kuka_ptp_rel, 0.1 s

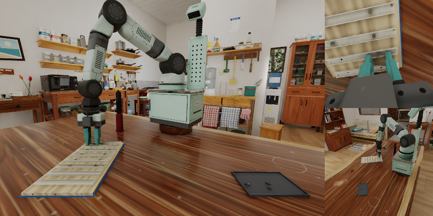R joints 24 56 6 111 -17 13 -39, 417 -169 26, 3 1 -100, 57 -82 0, 28. Camera 739 405 270, -82 -55 -16, -56 83 1

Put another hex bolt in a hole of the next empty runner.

PTP_REL {A1 -0.78, A2 -0.93, A3 -0.03, A4 0.44, A5 0.81, A6 0.44, A7 1.04}
